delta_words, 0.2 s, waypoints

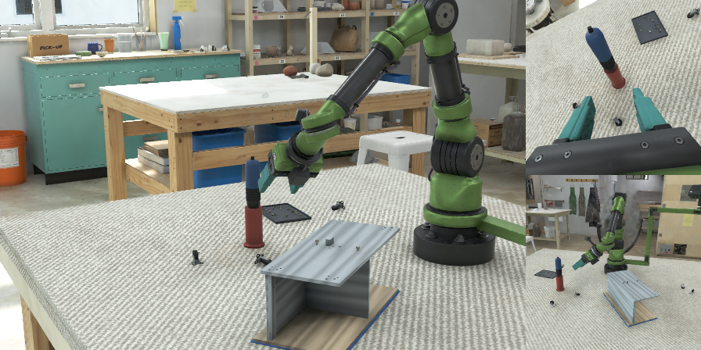R 26 374 1494, -34 66 66, 93 14 34, 58. Camera 540, 0 23 97, 100 2 0

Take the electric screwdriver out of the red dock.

R left 21 down 22 away 32 tipaway 7 tipright 2
